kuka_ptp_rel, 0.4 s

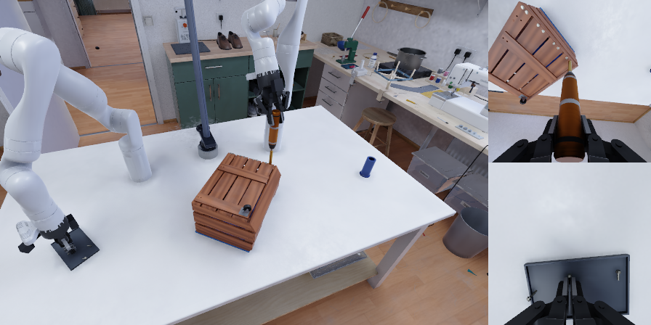R joints -26 38 15 116 -20 28 -9, 380 -571 29, 0 0 -100, -90 -43 0, 2. L joints 37 -11 -12 111 24 64 115, 347 166 370, 48 6 -87, -14 99 -1, 31. Camera 1016 -216 807, -71 29 -64, 36 93 3

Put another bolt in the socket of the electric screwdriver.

R: GRIP(1.7)
L: GRIP(1.1)
